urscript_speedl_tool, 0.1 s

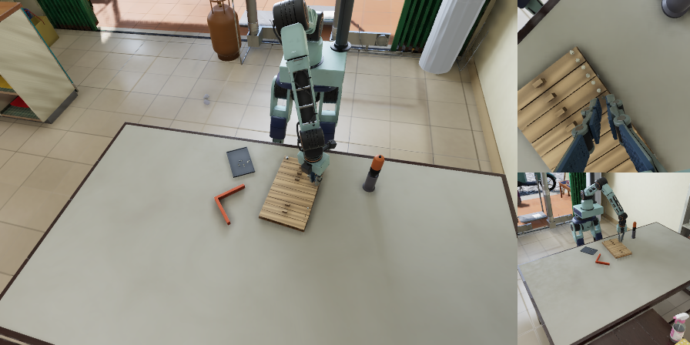R 145 968 684, 12 98 14, 74 0 -67, 11. Base. Camera 1025, -6 80 60, 100 8 0

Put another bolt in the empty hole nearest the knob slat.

speedl(in_tool([-0.022, -0.086, -0.067, -0.12, -0.26, 0.56]), a=5)
rq_move(234)
set_base([0.000, 0.000, 0.00])
